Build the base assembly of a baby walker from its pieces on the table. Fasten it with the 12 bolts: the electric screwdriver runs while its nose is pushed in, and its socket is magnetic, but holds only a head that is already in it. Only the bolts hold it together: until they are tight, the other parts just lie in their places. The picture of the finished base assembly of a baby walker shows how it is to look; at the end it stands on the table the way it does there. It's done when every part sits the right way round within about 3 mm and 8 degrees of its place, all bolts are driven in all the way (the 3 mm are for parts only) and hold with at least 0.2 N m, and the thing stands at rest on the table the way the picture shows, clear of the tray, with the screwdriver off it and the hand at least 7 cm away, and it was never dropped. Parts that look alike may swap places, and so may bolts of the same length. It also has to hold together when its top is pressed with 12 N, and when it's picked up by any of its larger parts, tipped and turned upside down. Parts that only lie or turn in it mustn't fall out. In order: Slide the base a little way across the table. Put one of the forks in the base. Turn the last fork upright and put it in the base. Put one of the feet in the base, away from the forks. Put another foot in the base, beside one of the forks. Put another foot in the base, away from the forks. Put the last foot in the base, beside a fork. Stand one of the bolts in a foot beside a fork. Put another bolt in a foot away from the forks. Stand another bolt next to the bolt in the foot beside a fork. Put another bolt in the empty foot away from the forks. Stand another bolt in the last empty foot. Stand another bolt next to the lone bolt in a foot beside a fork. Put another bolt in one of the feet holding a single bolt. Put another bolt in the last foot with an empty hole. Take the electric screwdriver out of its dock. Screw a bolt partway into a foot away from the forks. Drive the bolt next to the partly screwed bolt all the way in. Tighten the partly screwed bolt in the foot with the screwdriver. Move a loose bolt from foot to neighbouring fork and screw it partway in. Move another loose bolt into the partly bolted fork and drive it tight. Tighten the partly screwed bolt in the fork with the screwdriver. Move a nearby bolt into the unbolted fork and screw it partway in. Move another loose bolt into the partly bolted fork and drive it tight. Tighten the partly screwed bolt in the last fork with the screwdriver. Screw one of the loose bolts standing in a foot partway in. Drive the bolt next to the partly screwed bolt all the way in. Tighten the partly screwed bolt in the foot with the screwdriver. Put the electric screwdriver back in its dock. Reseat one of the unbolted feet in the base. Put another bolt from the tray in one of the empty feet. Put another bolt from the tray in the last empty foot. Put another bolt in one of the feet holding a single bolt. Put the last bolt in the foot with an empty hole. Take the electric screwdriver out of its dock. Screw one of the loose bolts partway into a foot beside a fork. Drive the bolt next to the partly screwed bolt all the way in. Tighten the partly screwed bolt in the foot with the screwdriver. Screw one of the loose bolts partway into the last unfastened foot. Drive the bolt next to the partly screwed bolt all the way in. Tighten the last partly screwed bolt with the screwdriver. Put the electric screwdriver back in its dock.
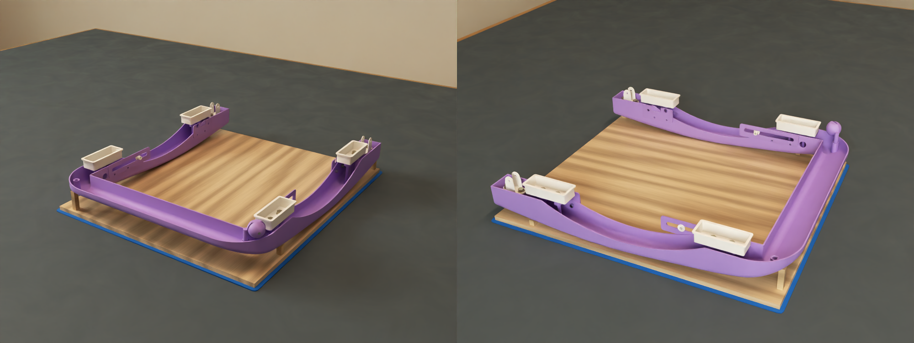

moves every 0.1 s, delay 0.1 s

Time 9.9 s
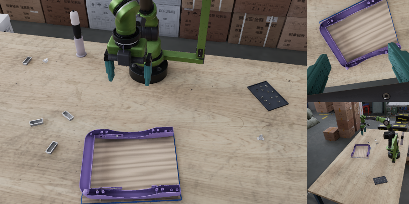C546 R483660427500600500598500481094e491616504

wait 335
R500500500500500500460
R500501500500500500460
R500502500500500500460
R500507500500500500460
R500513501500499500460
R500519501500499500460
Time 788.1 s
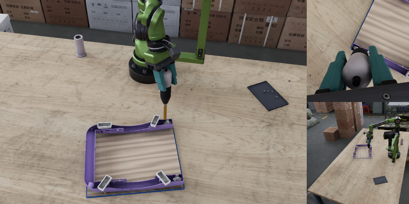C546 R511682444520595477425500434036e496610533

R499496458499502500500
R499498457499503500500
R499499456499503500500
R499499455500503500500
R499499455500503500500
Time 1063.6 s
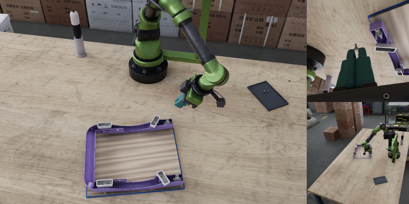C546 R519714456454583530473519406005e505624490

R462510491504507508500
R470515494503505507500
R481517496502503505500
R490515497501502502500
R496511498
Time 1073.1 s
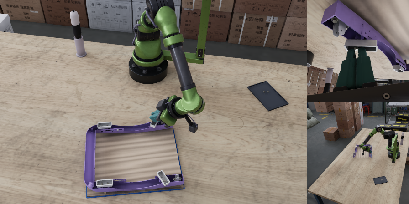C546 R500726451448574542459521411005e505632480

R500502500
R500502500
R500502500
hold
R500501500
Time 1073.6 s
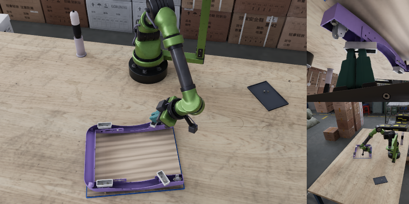C546 R500727451448574542459521411005e505632480

hold
hold
hold
Re510499504
hold
hold
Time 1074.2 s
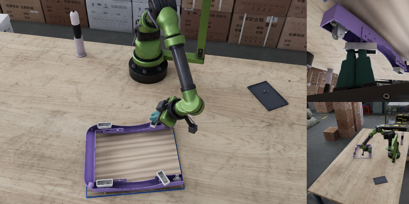C546 R500727451448574542459521411005e507632480

hold
hold
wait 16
R500499500
hold
hold
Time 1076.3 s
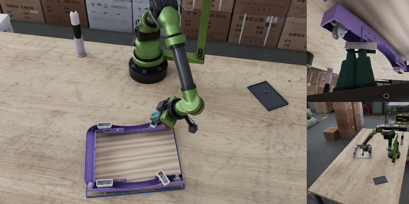C546 R500727451448574542459521411005e507632481

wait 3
R500500500500500500514
R500500500500500500505
hold
hold
R500500500500500500497
hold
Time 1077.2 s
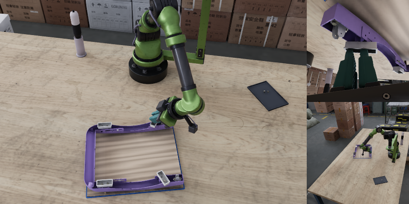C546 R500727451448574542459521411010e507632481

hold
hold
R500500500500500500497
hold
hold
hold
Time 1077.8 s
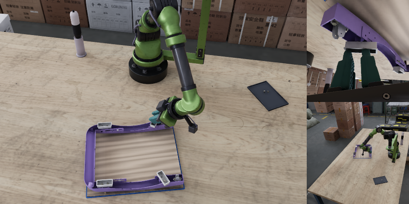C546 R500727451448574542459521411015e507632481

R500500500500500500497
hold
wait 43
R500498500
R500494500
R504487500500498500500
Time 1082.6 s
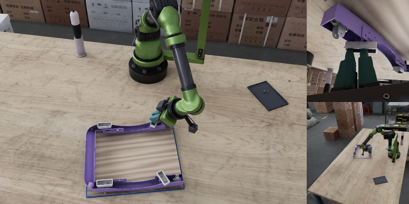C546 R500726451448574542459521411009e507632481

R509480501499496499500
R517478503499492497500
R525481505499488496500
R532488506498485496500
R536496508498483495500
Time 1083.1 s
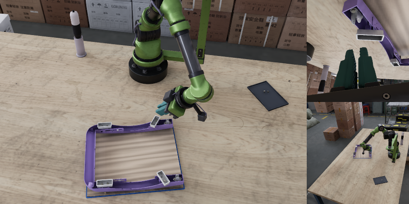C546 R507717452446577534471521407009e509626488

R538500509498482494500
R538500509498481494500
R538500509499481494500
R538501510499482494500
R539500511499482493500
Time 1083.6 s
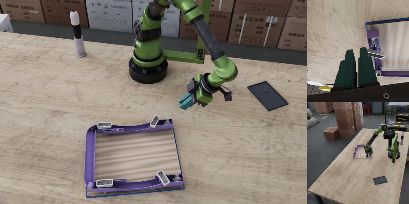C546 R527716457446583513506519402009e514623495

R539500511500482493500
R538500511501482494500
R538500511501482494500
R538500513501482493500
R537500514501482493500
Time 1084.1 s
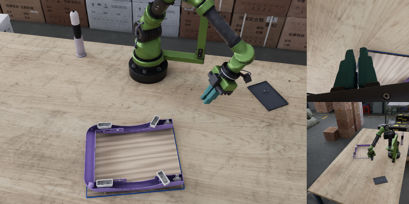C546 R548716463455589496541516410009e518622499

R537500514501482494500
R537500514502482494500
R537500514503482494500
R537500515503482494500
R537500516503482494500
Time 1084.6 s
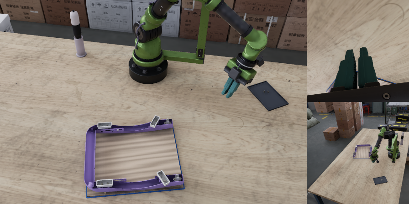C546 R568716470469594486570512430009e523623501

R536500517504482495500
R535500516504483495500
R535500517504483495500
R535501518505482495500
R536502518505482495500e513511493
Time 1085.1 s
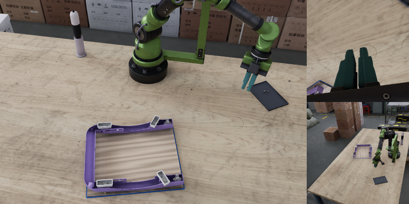C546 R588716479484597484590508457009e529626501

R536507518505483495500
R535513519505483496500
R534520520505483497500e520525486
R533526520505483497500
R528530517505486497500e520532484
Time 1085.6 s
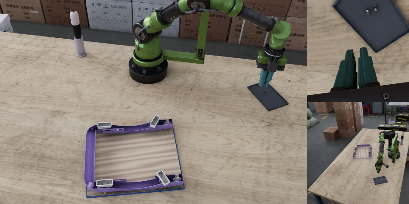C546 R607721489495599490599504490009e538635496

R523530514504488498500
R515526508503492498500e512526487
R507520505
R502512502501499499500
R500506501
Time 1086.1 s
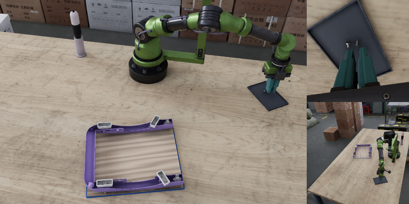C546 R618736496500600496600501509009e546649490

R500502500500500500500
hold
hold
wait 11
R500502500
R500505499501499499500
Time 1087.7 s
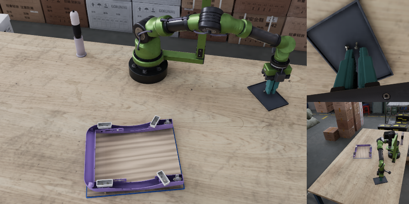C546 R618737496500600497600500509009e547650490

R500507499
R500507499
R500505500
R500502500500500500497
hold
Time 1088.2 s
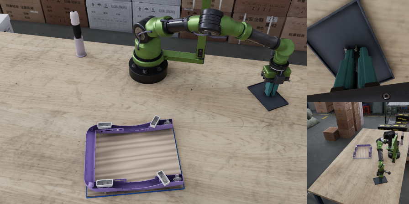C546 R618740496501600498599499510009e547651489

R500500500
hold
hold
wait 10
R500499500
R500496500
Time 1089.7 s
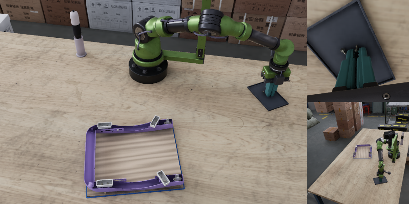C546 R618740496501600498599499510006e547652489

R499493499500501500500
R498490499500504500500
R496491499500507500500
R494495499500510500500
R492499498500514500500
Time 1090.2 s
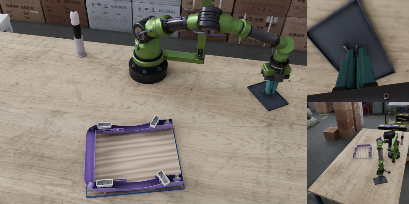C546 R617736495501600498600499504006e545649489

R491500497500516500500
R490499497500517501500
R490500497500518501500
R490500498500518500500
R490499498500517500500
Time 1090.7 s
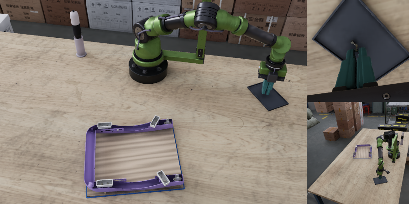C546 R612736494499600498597500475006e542645489

R489500498500517500500e493496497
R490500497500517500500
R491500497500517500500
R490500497500518500500
R490501498501518501500
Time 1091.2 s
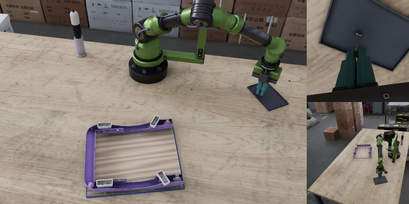C546 R607736493499600498583500445006e539642488

R491500498501516500500
R492500498500514500500
R493501498500511500500
R495503499500508500500
R498504499500505500500
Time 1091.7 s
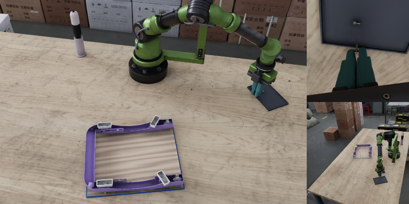C546 R602736492498600499565501424006e536639489

R499504500
hold
hold
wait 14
R500501500
R501502499
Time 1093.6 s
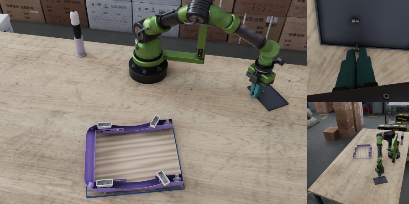C546 R601738492498600499561501421006e536640489

R501503499500501499500
R501504499
R500503500
hold
hold
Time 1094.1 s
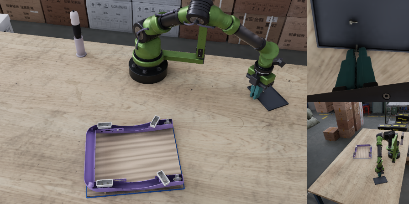C546 R601739491499600499560500420006e536640488

hold
hold
R500500500500500500505
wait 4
R500500500500501500500
R500500500500503500500
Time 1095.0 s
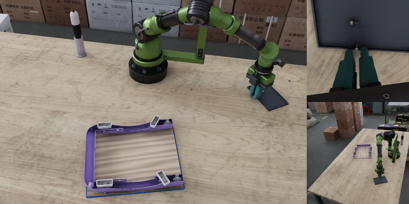C546 R601739491499600499560500420011e536640488

R500500500500506499500
R499500501500510499500
R499500501500512499500
R499499501501513499500
R499499501501511499500
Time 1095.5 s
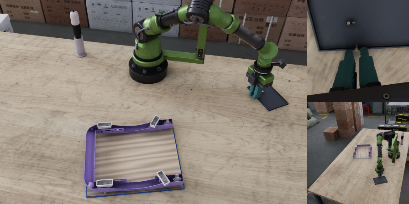C546 R601739492500600499549499413011e536639489

R500500500500507499500
R500500500
hold
hold
hold
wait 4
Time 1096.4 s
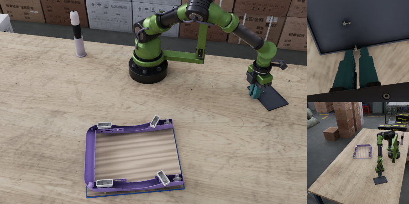C546 R601739492501600500539499408011e536638489

hold
R500500500500500500497
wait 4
R500500500500500500497
hold
hold
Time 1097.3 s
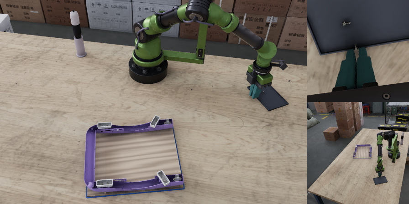C546 R601739492501600500539499408006e536638489

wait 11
R500499500
R500496500
R498489498500501500500
R494481496499502501500
R487473491498504503500
R479467484497507505500
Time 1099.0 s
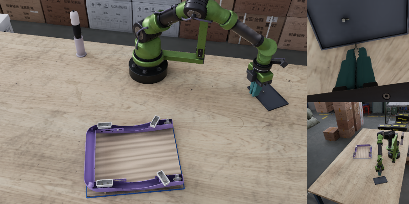C546 R600734491501600499538499407006e534636491

R471465479496509506500
R464466476495511507500
R460472475495512508500
R458480475495512509500
R457488475495512510500e485491505
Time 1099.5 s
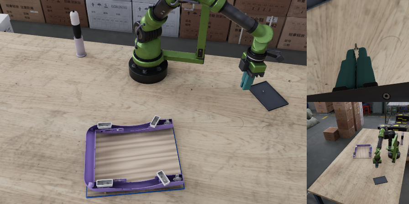C546 R583717480489599492521495402006e522624498

R457495476496512510500
R457499477497512510500
R456500477497511510500
R455500479497511510500
R455500481497511510500
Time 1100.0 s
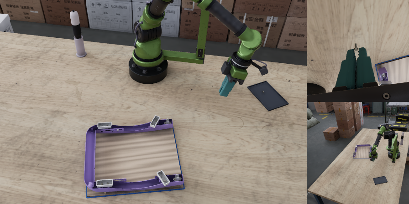C546 R560714467470595490501490401006e515621500

R455500482498511510500
R454500482499511510500
R454500484499511510500
R455500485500511510500
R455500486500511510500
